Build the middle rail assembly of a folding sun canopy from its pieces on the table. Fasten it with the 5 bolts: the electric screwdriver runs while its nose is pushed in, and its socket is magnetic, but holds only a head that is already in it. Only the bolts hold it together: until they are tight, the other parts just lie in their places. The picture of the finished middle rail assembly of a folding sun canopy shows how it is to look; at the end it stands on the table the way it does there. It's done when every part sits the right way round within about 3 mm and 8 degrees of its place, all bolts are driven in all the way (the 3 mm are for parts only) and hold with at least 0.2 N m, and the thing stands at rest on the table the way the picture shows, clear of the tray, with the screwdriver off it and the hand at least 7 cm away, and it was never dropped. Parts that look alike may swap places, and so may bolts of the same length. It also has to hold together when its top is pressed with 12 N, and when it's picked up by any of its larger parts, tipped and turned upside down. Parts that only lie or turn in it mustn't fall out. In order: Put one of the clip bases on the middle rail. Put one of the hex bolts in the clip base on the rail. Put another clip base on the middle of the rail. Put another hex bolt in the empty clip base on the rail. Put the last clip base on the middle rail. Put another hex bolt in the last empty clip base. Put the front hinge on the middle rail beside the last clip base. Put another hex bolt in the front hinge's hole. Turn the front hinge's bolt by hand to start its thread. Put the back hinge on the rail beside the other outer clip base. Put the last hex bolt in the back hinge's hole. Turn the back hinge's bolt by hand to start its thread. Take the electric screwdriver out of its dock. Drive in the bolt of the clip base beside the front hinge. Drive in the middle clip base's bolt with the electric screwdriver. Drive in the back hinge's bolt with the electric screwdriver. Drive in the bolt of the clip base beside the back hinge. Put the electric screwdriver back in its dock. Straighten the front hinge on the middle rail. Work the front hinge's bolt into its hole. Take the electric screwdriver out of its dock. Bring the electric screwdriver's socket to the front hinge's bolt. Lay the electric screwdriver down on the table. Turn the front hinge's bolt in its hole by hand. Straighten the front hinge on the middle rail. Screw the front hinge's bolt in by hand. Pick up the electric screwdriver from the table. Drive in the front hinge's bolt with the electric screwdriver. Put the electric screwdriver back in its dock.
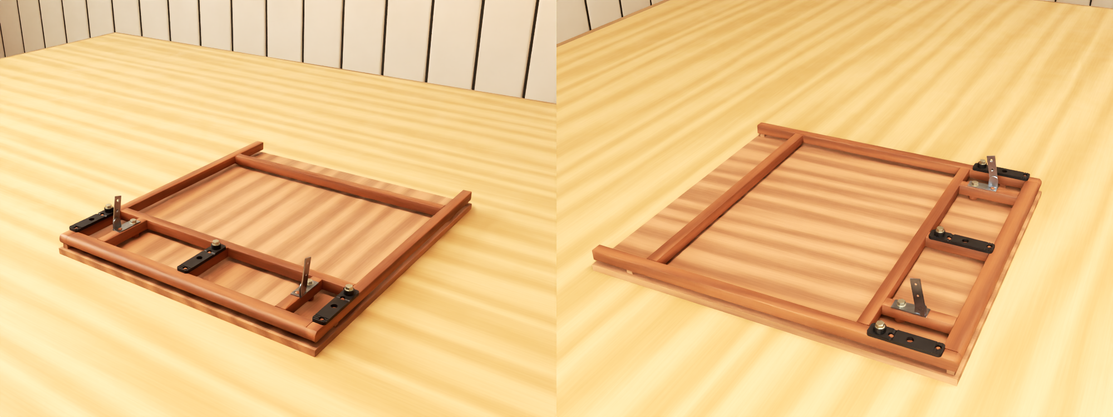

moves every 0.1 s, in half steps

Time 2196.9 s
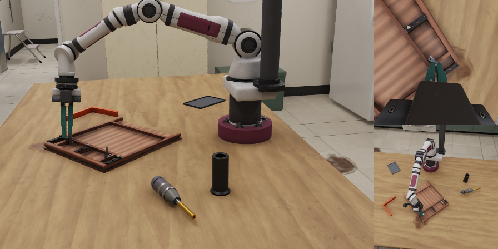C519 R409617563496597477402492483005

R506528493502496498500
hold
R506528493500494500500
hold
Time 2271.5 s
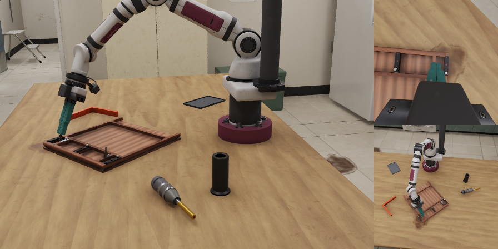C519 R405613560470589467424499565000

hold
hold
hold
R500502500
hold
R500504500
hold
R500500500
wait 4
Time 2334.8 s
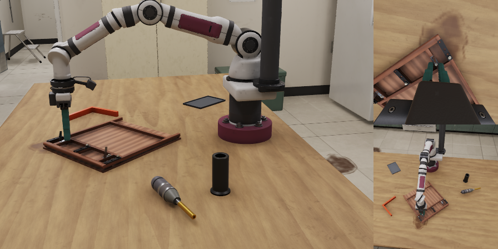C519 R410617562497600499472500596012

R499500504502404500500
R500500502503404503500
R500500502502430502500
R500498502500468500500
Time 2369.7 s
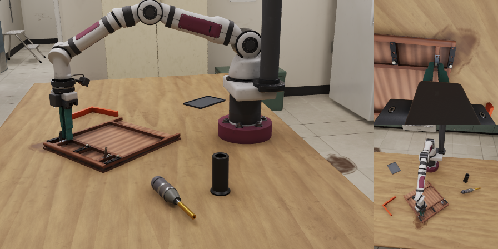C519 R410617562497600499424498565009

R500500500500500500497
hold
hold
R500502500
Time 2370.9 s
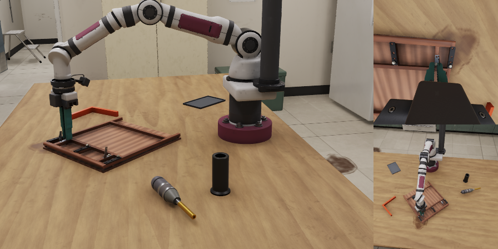C519 R410617562497600499425498567006

R500504498498536500500
R500504498498546500500
R500504498498548500500
R500504498498548500500
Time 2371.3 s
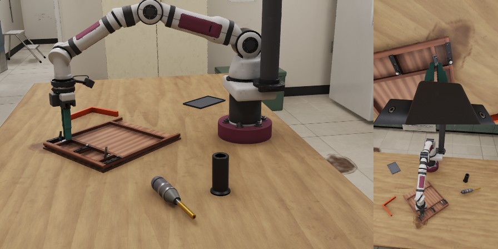C519 R410617562497600499450499587006

R500504498498548500500
R500504498498550500500
R500502498498550500500
R500504498498548500500
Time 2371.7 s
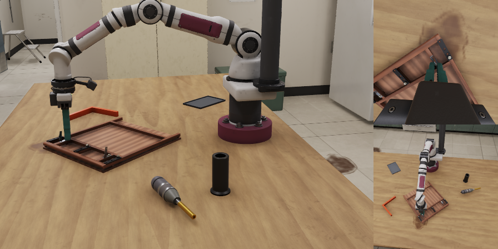C519 R410617562497600499483500599006

R500504498498548498500
R500504498498548498500
R500504498498546500500
R500504498500532500500
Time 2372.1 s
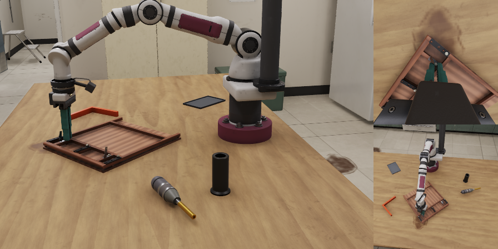C519 R410617561497600499516501599006

R500504500500514500500
hold
R500504500
hold
R500502500
R500498498
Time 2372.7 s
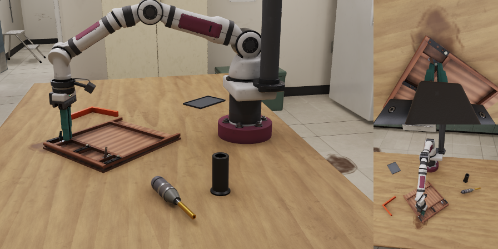C519 R410617561497600499519501598006

R500496498
hold
R500496500
hold
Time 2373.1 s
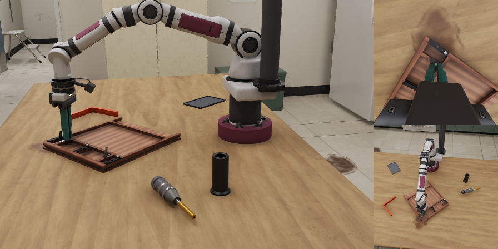C519 R410617561497600499519501598006

hold
hold
hold
hold
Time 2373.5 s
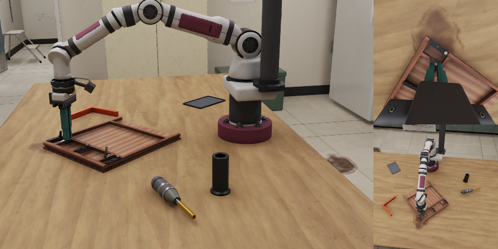C519 R410617561497600499519501598006

hold
hold
hold
hold
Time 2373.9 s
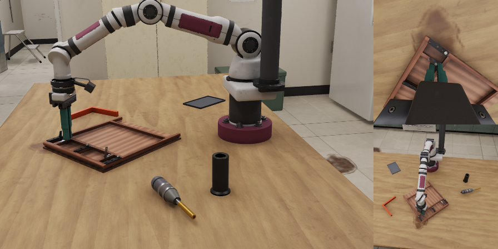C519 R410617561497600499519501598006

hold
R500500500
hold
R500502500
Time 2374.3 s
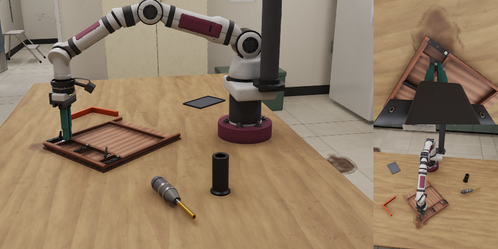C519 R410617561497600499518501598006

hold
hold
hold
hold
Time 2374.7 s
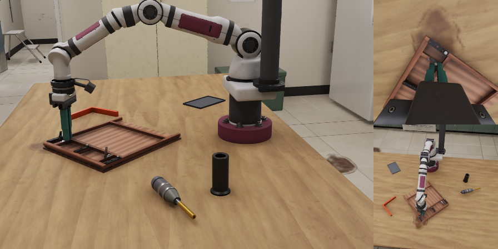C519 R410617561497600499518501598006

hold
hold
hold
hold
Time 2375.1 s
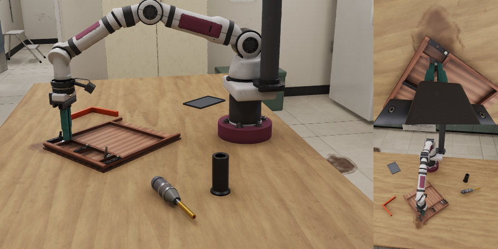C519 R410617561497600499519501598006

hold
hold
hold
R500500500500500500508
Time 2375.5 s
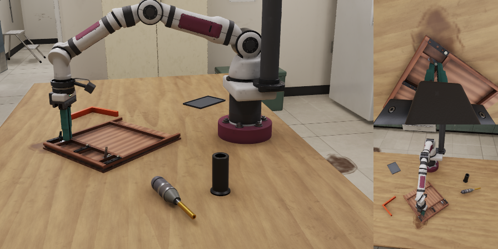C519 R410617561497600499519501598006

hold
hold
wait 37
R500498502
hold
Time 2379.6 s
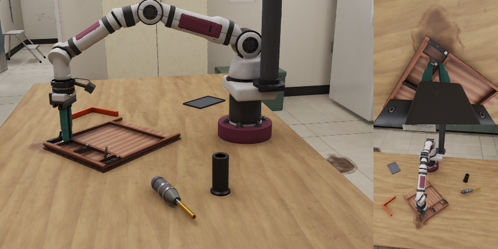C519 R410617561497600499518501598014

R500496500
R500494500
R502490500
R502490500
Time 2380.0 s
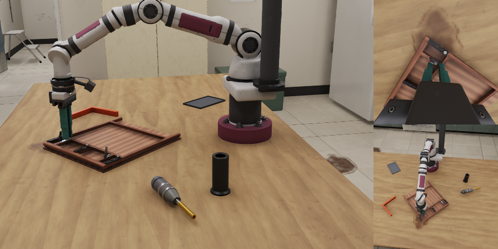C519 R410616561497600499519501598014

R500492500
R500494500
R502496498
R502498498
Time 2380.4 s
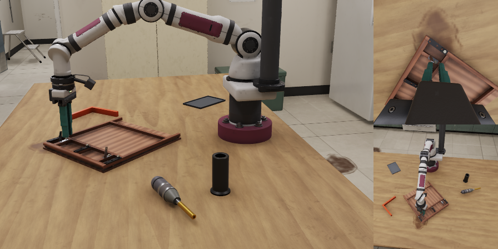C519 R410614561497600499519501598014

R500498500
hold
hold
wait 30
R502494500
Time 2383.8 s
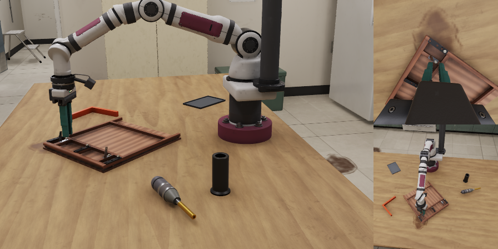C519 R410614561497600499519501598014

R504488501
R508478502
R510470502500500500540
R507470504500500500540
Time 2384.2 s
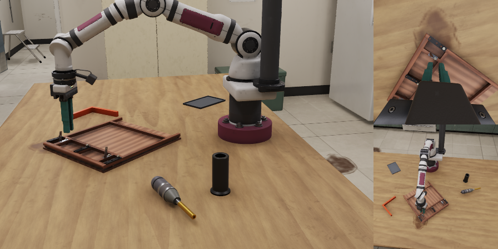C519 R411610561497600499518501598014

R504478501500500500540
R502488500500500498540
R502496500500500498531
hold
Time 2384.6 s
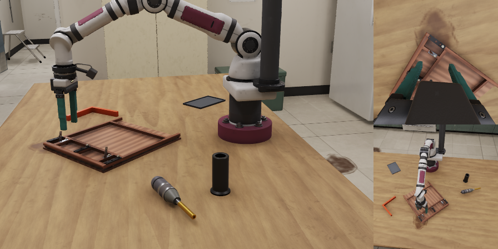C519 R412607562497600500518501598070

hold
hold
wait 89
R500494498498500500500
R505488495
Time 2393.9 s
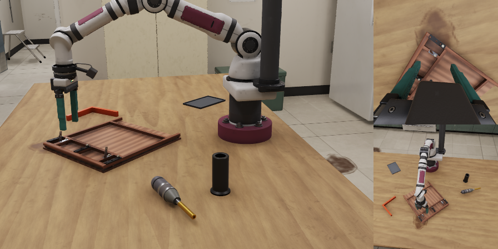C519 R412606561498600499519502598072

R516482483493502494500
R530478468489504487500
R548478450480508479500
R564480435475510474500
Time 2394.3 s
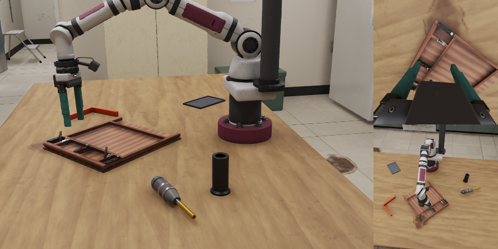C519 R420602554507599489523509597072

R577482423470514469500
R582486418469516466500
R585490415469516464500
R583492414472518463500
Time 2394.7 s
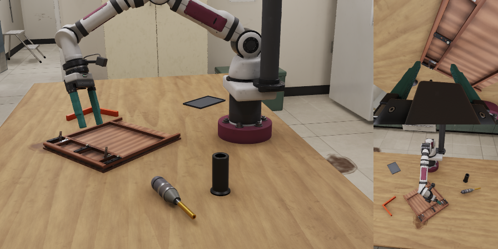C519 R436599537526591467537522590072

R581492414474520463500
R579494413474520463500
R579496413476520462500
R580498411478522462500
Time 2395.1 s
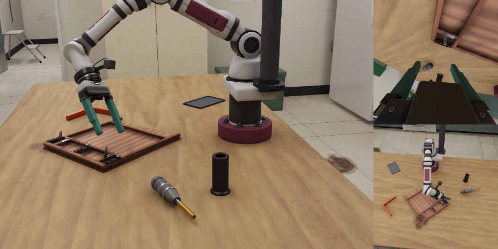C519 R453598519541575448556524579072

R579502413480524463500
R579504413481524465500
R577508415484526463500
R574512418486528464500
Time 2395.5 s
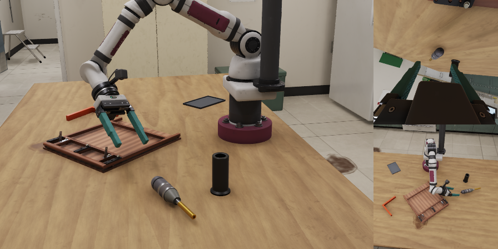C519 R468599501547557432574516565072

R571516422487526466500
R569520423489526469500
R556528435492522473500
R542538452494518480500
